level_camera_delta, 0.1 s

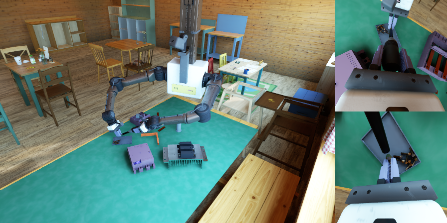R -377 972 1231, 35 93 -12, -36 2 -93, 4. L -219 876 1175, -79 54 28, 32 -3 95, 37. Base. Camera 1024, 0 53 85, 100 0 0

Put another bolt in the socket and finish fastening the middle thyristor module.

R504497500500500500501 L500499500500500500464
